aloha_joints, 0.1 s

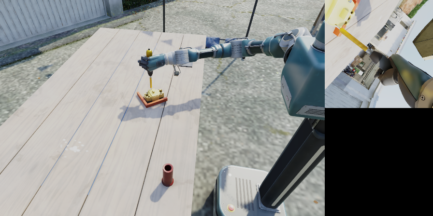R joints 44 49 -50 90 2 -15 -32, 736 -246 964, 93 -35 -6, 34 93 -10, 0, tips 10 51 119, 20 37 118, 7 40 72, -10 40 71, -22 38 68. Torso joints 663. Base. Camera 422 677 1538, 15 -71 -69, -98 -20 -1
[0.764, 0.863, -0.870, 1.566, 0.040, -0.259, -0.565, 0.00, 0.010, 0.051, 0.119, 0.020, 0.037, 0.118, 0.007, 0.040, 0.072, -0.010, 0.040, 0.071, -0.022, 0.038, 0.068, 0.663, 0.000, 0.000, 0.000]

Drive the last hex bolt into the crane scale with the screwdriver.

[0.764, 0.862, -0.874, 1.560, 0.043, -0.256, -0.564, 0.00, 0.018, 0.072, 0.108, 0.021, 0.027, 0.110, 0.007, 0.040, 0.069, -0.010, 0.040, 0.067, -0.021, 0.039, 0.060, 0.663, 0.000, 0.000, 0.000]
